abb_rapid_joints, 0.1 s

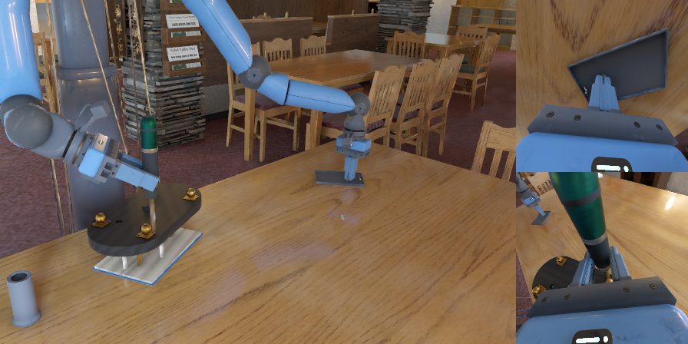R joints 8 2 105 58 -83 113, 526 -86 221, 38 80 -47, 90 -43 1, 30. L joints 54 28 53 0 -81 54, 378 632 15, 1 0 -100, -95 -32 -1, 2. Torso joints 724. Base. Camera 1291 -403 573, -74 55 -38, 58 81 3
T_ROB_R: MoveAbsJ [7.5,2.3,105.1,57.9,-83.1,113.5], vmax, fine, tool0;
T_ROB_R: g_MoveTo 29.6;
T_ROB_L: MoveAbsJ [54.5,28.1,52.6,-0.2,-80.8,53.9], vmax, fine, tool0;
T_ROB_L: g_MoveTo 1.7;
Set_torso [724.4];
Set_base [0.0,0.0,0.0];

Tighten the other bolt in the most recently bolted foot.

T_ROB_R: MoveAbsJ [7.4,2.1,105.0,58.0,-82.9,113.3], vmax, fine, tool0;
T_ROB_R: g_MoveTo 0.3;
T_ROB_L: MoveAbsJ [54.5,28.3,51.9,-0.1,-80.3,53.8], vmax, fine, tool0;
T_ROB_L: g_MoveTo 0.0;
